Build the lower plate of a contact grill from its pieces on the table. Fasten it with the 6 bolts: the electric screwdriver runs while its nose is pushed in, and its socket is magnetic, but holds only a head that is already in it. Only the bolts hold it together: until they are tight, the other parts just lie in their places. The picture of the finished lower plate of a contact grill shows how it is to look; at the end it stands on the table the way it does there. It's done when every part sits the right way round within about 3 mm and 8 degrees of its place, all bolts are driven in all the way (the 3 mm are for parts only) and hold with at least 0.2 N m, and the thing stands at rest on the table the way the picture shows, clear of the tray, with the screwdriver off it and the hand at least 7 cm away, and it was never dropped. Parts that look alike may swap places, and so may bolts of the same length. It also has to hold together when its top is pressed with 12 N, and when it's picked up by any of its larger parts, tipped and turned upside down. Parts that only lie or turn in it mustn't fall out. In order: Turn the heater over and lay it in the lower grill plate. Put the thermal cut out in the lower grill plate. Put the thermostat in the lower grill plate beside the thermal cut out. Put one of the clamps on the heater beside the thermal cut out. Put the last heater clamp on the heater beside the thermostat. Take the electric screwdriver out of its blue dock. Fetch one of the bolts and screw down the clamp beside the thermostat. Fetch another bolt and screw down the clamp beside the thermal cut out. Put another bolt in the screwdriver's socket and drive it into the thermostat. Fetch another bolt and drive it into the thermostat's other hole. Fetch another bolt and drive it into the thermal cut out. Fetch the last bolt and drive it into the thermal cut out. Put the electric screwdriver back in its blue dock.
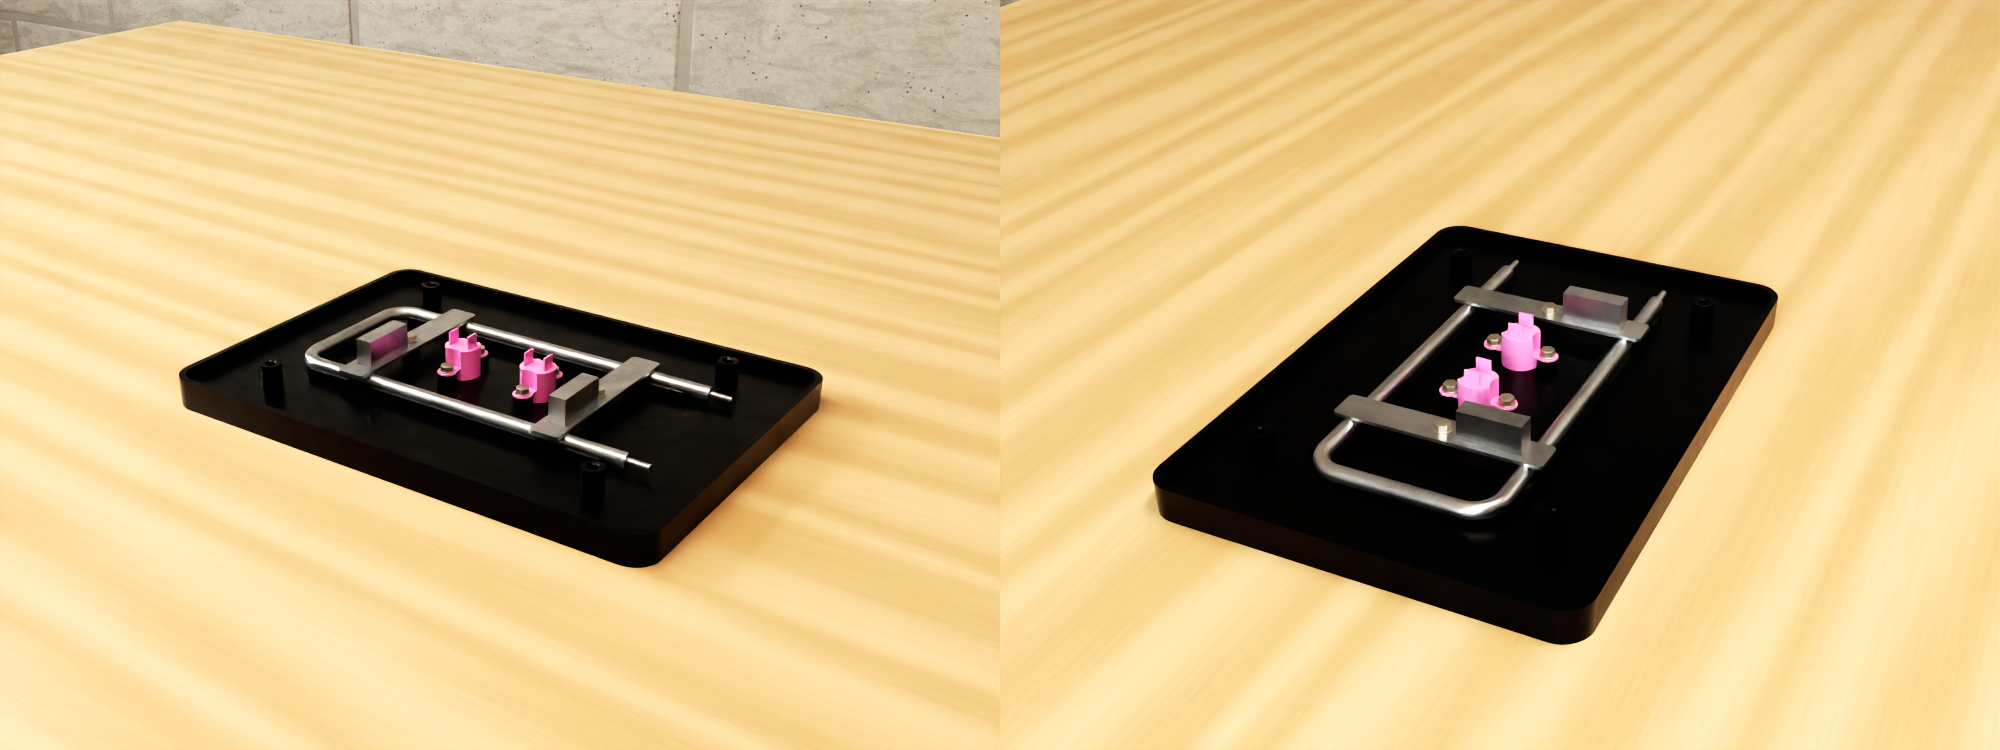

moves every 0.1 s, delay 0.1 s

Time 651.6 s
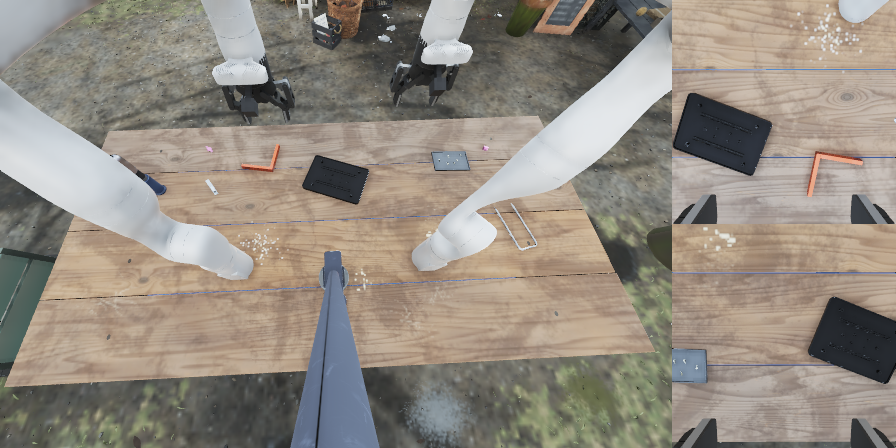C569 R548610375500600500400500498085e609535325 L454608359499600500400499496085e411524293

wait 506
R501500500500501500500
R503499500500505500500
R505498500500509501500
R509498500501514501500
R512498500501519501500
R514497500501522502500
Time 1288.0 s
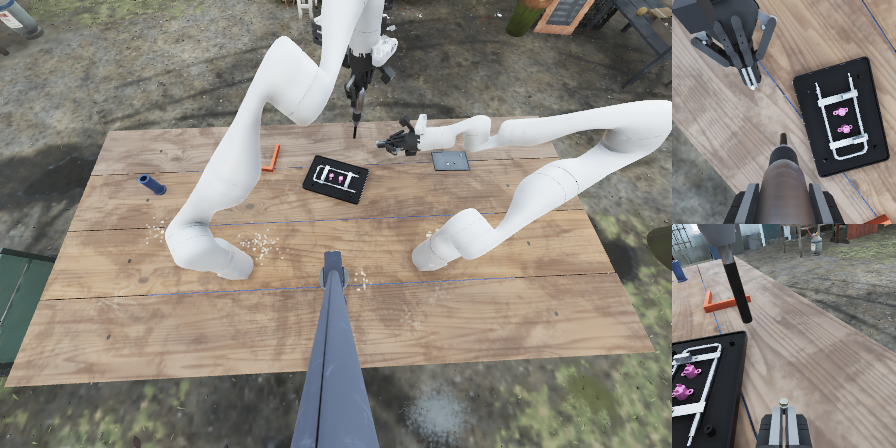C569 R539677400416544530540514591002e665599340 L513629401500600498443499418034e480566334

R456497501515497512500
R462500501510498508500
R473501502
R482503502501500502500
R491502502
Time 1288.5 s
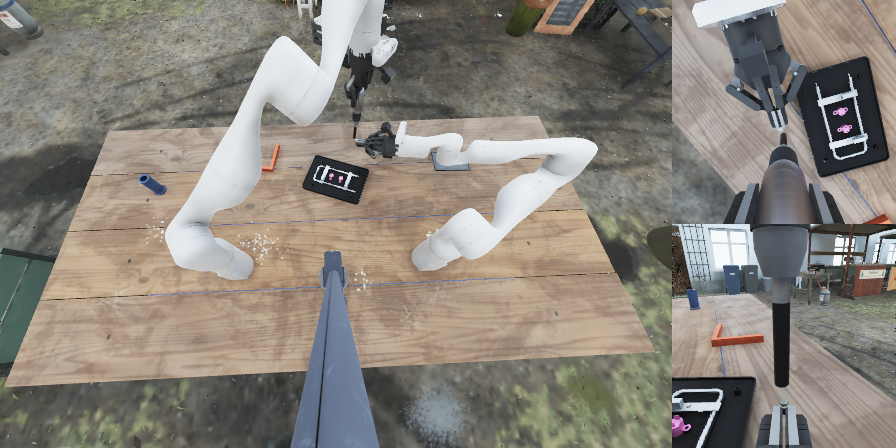C569 R520676401409526533534502594002e664636348 L513629401500600498443499418034e480566334

hold
hold
hold
hold
R500500500
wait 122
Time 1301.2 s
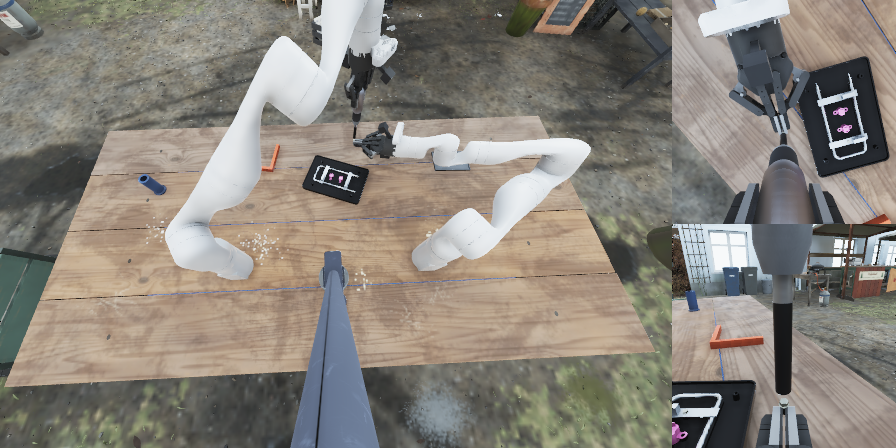C569 R518676401409525533534502594002e663638350 L513629401500600498443499418034e480566334

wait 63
L500501500
L499503500
L499504500
L500503501
L500502501
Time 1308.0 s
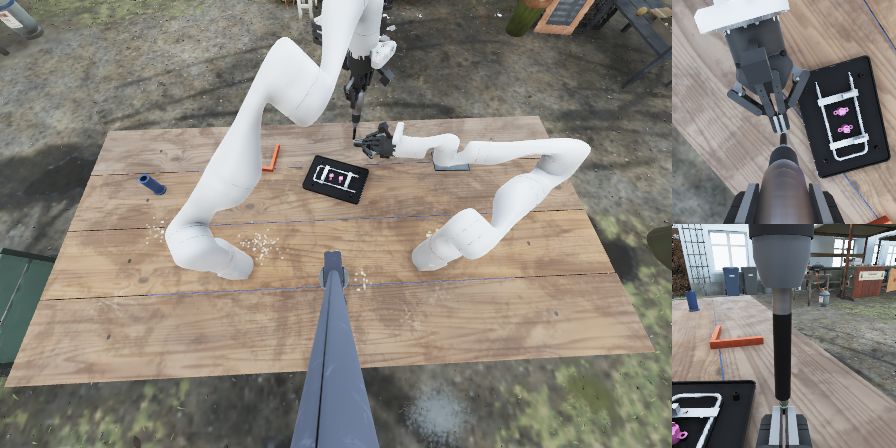C569 R518676401409525533534502594002e663638350 L513631402500600498443499418034e480566333

L500502500
L500501500
L501500499
hold
L501501500
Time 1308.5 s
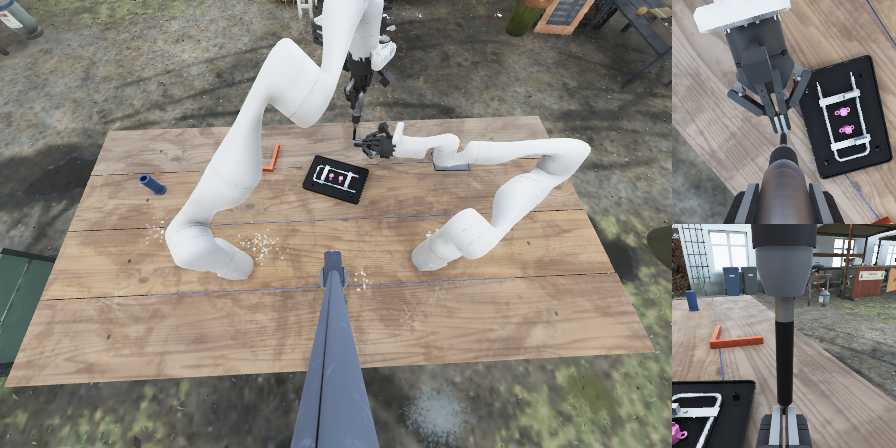C569 R518676401409525533534502594002e663638350 L513632402500600498443499418034e481566333

L500500501
L499500502
L498500501
L498500500
R500499500501500500500 L499500498501500500500
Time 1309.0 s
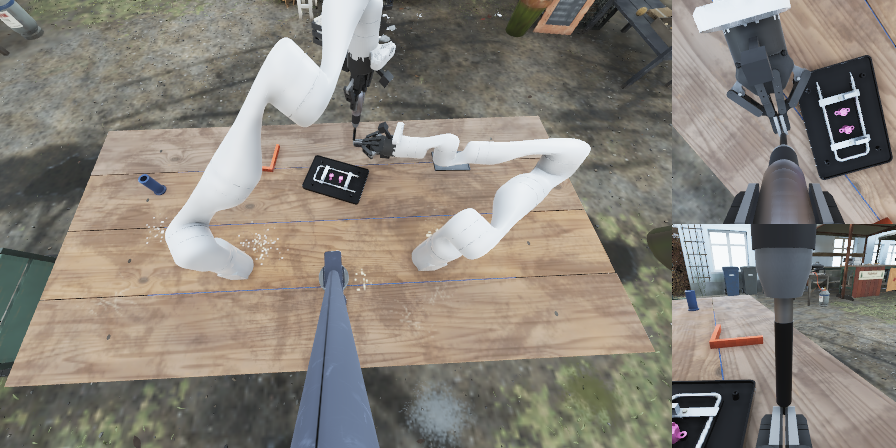C569 R518676401409526533534502594002e663638350 L513632402501600498443499418034e480566334

L500500498
L501500499
L501500500500502500500
L500500500500508500500
L500500500500514500500
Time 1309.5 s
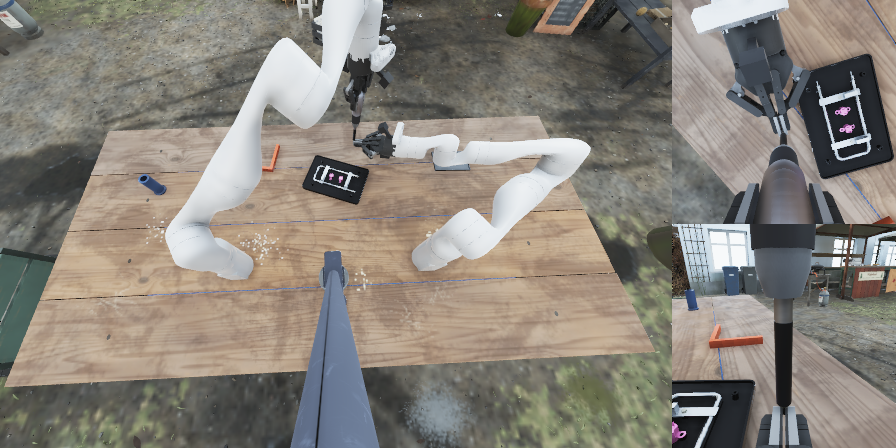C569 R518676401409526533535502594002e663638350 L513632401500600499441499419034e481565332

L500500500500517500500
L500500500500517500500
L500499500500517500500
L500499500500514500500
L500499500500503500500
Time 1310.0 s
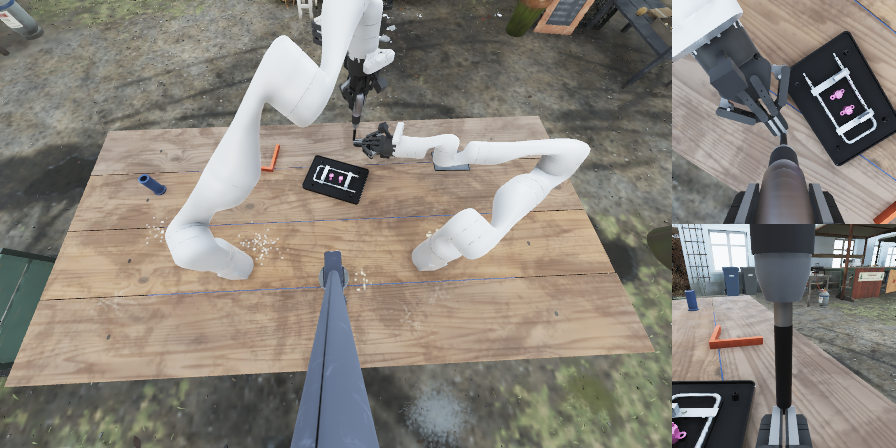C569 R518676401409525533535502594002e663638350 L513632402500600499420499441034e480565332

L500500500500493500500
L500500500500487500500
L500500500500488500500
L500500500500496500500
L500501500500503500500
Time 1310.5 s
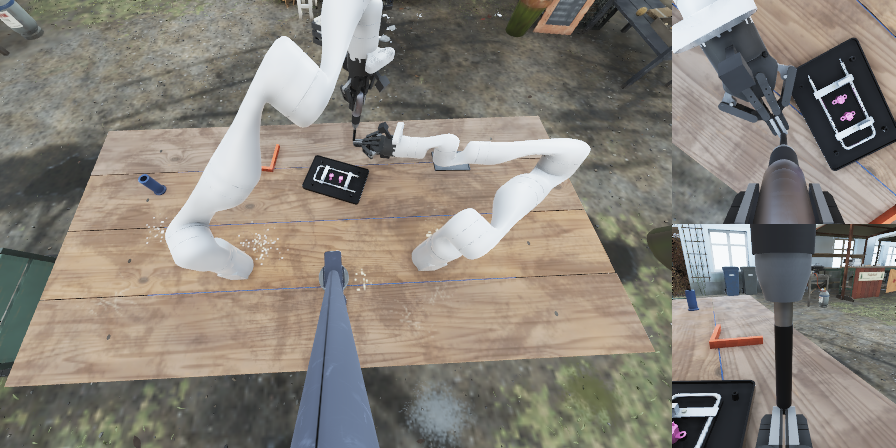C569 R518676401409525533534502594002e663638350 L513633402500600499428499431034e480565332

hold
hold
hold
hold
Le507506498
hold
